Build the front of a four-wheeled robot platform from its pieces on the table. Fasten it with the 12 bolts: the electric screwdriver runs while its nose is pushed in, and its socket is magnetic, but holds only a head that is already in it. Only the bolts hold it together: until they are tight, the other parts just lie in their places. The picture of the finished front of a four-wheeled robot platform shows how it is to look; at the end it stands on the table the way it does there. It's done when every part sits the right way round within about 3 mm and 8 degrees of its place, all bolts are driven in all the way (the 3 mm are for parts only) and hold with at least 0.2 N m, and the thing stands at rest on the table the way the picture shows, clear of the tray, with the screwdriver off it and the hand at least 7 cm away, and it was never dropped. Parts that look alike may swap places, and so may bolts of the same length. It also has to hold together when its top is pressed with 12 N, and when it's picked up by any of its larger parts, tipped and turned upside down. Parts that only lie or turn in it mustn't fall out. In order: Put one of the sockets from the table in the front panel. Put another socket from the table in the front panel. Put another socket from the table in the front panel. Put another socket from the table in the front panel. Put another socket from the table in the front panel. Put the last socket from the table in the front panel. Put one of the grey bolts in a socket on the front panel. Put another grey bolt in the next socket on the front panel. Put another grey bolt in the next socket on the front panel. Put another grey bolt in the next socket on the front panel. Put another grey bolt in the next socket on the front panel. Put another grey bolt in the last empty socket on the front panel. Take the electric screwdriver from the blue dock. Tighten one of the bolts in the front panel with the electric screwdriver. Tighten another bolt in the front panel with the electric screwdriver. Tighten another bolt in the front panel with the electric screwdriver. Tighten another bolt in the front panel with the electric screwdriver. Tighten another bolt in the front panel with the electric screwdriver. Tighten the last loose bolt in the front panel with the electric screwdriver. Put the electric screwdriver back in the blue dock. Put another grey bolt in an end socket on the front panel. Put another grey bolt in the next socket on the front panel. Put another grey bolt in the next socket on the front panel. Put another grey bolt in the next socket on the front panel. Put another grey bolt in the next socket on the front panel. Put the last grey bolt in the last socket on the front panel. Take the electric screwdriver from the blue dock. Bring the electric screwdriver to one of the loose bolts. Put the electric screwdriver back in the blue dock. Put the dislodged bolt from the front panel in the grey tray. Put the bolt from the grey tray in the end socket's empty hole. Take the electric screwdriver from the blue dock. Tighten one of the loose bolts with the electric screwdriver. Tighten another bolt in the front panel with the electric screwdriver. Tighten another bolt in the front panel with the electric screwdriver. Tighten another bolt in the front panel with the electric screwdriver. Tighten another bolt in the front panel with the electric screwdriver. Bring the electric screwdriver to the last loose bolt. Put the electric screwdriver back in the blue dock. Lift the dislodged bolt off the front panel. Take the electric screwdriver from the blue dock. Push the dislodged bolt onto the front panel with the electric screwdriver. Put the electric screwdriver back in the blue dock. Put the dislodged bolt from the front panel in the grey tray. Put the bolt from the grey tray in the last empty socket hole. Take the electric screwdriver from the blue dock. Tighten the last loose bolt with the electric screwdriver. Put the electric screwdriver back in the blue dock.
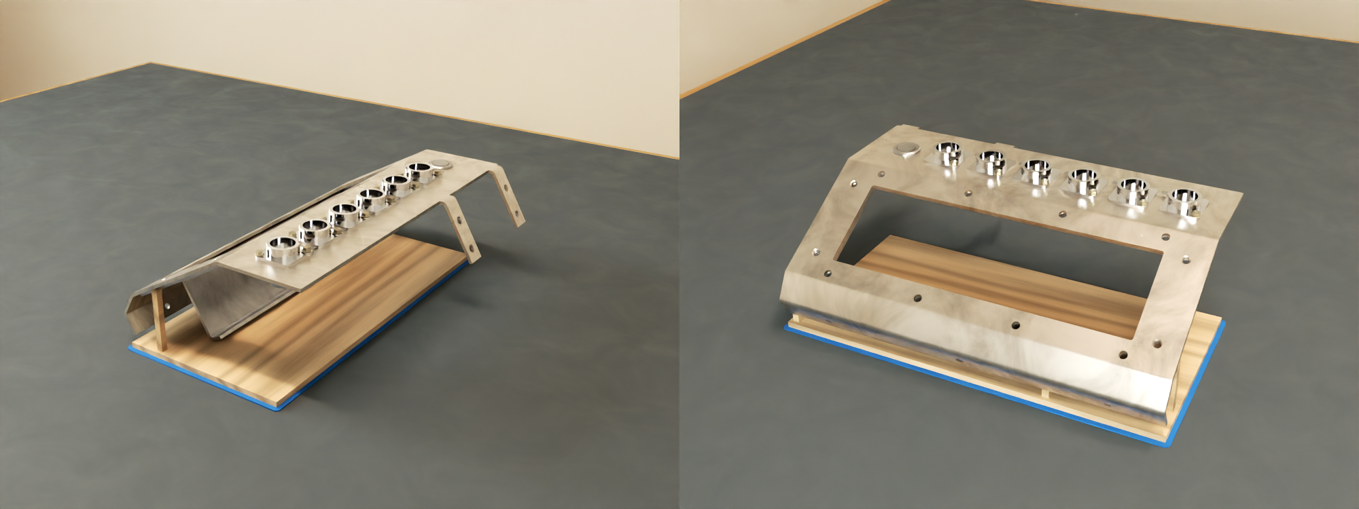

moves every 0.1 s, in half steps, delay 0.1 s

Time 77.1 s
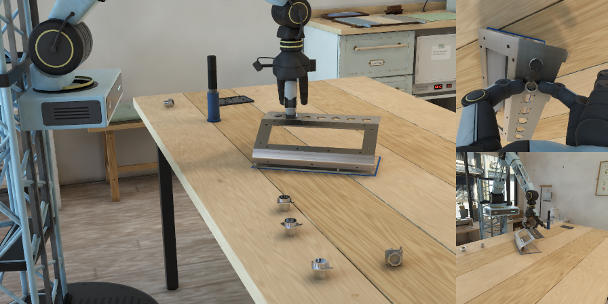C517 R540614693500600499515501599023t500475658i530621660m500521660r470621660e469456670

Ri500492506m500494498r500492506
Ri500492506r500492506
Ri500494504r500492505
Ri500495503r500492505
Ri500496503r500494504
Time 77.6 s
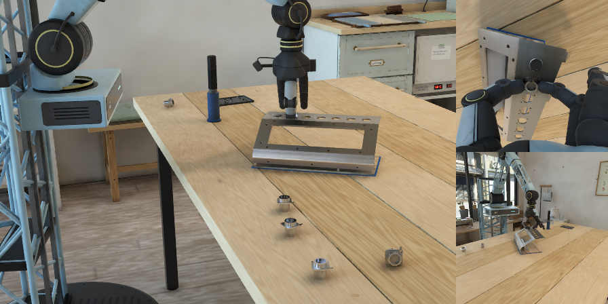C517 R540614694500600499515501599023t500475658i530611668m500521660r470609669e469456670

Ri500495503r500493504
R501500498500502500500
R500500497500516500500i500499500r500497501
R500502497500530500500i500498501r500498501
R498502499500526500500i500497501
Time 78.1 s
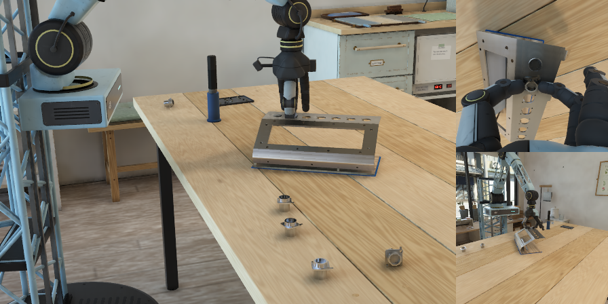C517 R540614693500600500523500597023t500475658i530606671m500521660r470601673e469456670

Rm500495498
Rt500501499i500501500m500498499
Rt500499500i500503499m500501500r500501500
hold
Rt500498500m500501500
Rt500498500m500501500
R500500500t500496500m500503500
Rt500494500i500506496m500509500r500506496
